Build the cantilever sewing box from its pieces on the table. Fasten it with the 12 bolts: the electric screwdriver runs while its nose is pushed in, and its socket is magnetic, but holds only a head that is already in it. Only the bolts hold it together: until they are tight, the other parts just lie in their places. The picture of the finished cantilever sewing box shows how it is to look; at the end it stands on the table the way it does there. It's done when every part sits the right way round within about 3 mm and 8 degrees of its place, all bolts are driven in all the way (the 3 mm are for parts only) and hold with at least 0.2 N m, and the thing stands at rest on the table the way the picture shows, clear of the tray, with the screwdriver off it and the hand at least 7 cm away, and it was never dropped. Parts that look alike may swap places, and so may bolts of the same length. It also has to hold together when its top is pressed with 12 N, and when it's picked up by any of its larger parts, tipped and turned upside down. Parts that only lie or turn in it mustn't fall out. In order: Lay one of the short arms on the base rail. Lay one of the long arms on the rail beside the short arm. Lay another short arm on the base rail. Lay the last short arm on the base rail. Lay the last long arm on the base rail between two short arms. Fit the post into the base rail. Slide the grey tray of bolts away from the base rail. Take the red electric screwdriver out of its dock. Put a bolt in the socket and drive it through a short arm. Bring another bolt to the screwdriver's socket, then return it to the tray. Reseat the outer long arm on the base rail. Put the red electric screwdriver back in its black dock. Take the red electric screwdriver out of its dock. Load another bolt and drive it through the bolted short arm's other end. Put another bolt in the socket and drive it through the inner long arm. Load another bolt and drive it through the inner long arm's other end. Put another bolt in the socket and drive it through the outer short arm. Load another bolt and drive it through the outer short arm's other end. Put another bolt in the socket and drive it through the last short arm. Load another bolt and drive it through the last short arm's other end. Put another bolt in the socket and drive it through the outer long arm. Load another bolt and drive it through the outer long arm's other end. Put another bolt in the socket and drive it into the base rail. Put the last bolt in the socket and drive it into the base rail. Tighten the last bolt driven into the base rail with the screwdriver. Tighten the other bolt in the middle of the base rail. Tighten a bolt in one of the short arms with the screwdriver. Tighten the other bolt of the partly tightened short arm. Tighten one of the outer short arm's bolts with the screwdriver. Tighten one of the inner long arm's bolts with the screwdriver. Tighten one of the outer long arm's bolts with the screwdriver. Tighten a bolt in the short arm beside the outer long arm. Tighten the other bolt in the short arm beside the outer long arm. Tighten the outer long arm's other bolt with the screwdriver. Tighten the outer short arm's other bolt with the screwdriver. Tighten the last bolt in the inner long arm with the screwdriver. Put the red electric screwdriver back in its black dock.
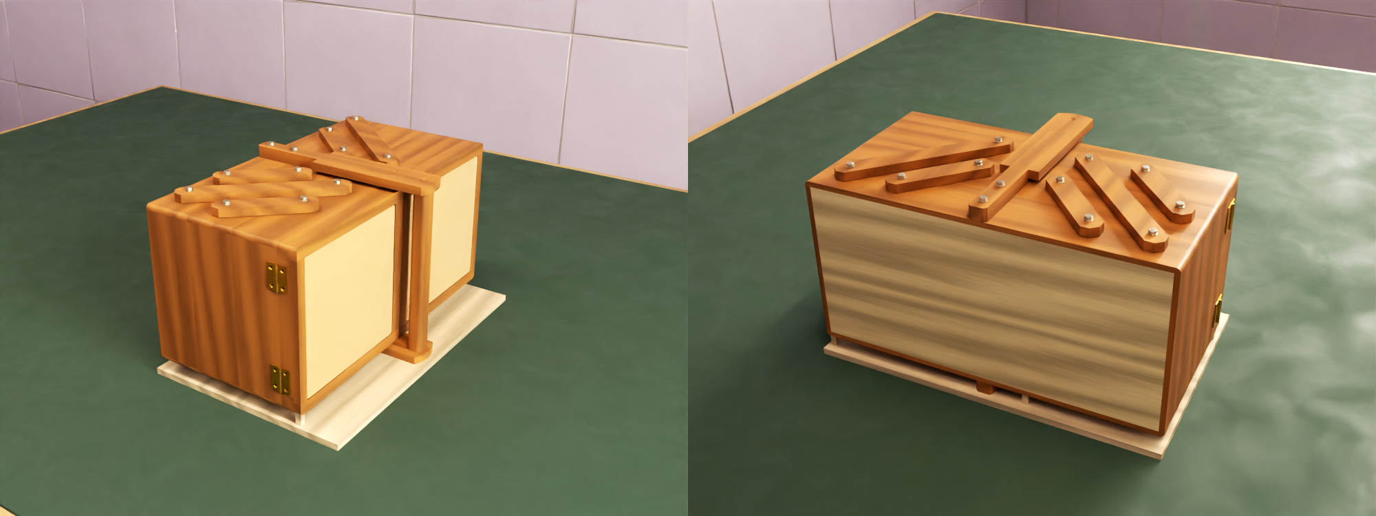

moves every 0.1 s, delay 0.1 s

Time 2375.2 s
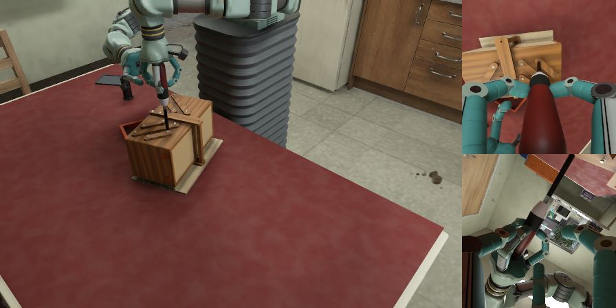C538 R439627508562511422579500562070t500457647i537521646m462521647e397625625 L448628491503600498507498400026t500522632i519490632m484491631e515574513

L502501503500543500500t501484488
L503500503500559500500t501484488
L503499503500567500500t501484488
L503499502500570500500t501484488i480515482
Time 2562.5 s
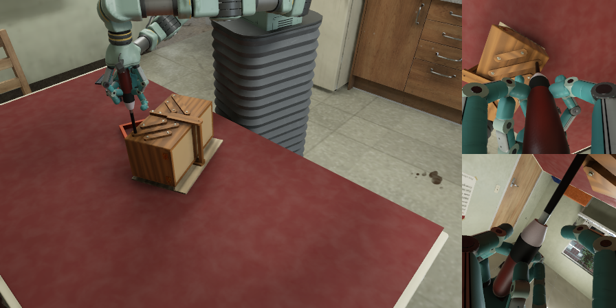C538 R426635492531511406595500532072t500455647i537521646m462522646e437623613 L423630491496600497422495438026t500523632i518490632m482491632e494573513

hold
hold
hold
hold
Lm516508490
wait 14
Li480514482
hold
hold
hold
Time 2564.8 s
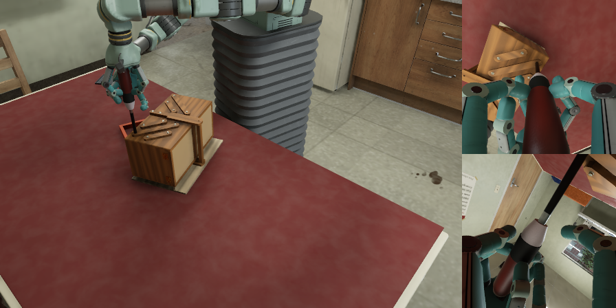C538 R426635492531511406595500532070t500457646i537521646m463522646e437623613 L423630491496600497422495438026t500523632i518490632m482491632e494573513

hold
hold
hold
hold
hold
hold
hold
Lm516508489
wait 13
Lm517508489
hold
hold
hold
hold
hold
Li480514483
hold
hold
hold
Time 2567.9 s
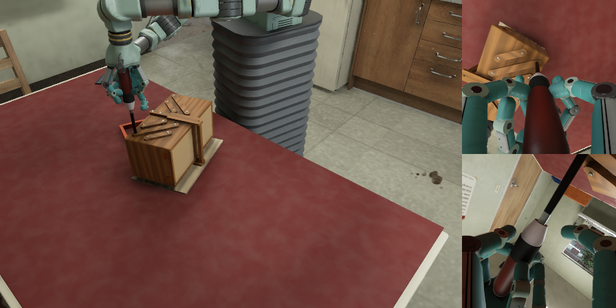C538 R426635492531511406595500532070t500457646i537521646m463522646e437623613 L423630491496600497422495438026t500523632i518490632m482491632e494573513

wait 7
R501497505
R498494512 L502496502
R494490522 L502494502
R490485535 L502490502
R490481545 L503486503
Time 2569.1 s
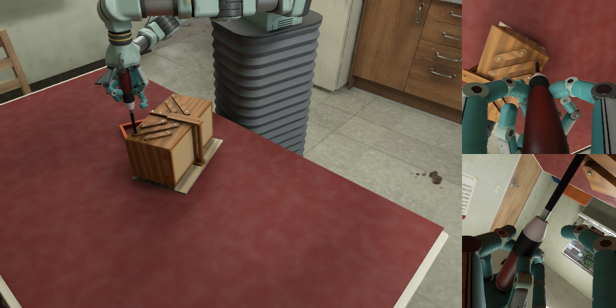C538 R425634495531511406595500531070t500457646i537521646m463522646e435623616 L423630491496600498422495438026t500523632i518490632m482491632e494573513

R495481551 L508482508
R505483552 L516484516
R519488549 L527489526i479514482
R532493546 L536493535e540496472
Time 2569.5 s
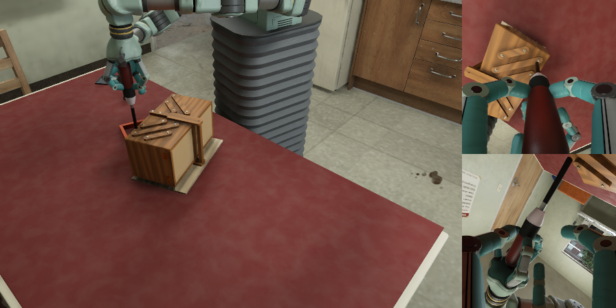C538 R424629509531511405595500531070t500457646i537521646m463522646e424625631 L425626493495600497422495438026t500523632i518490632m482491632e497571512

R541497544 L543496541
R543498543 L544497542499500501500
R538498538 L538497537
R530497530 L529497530
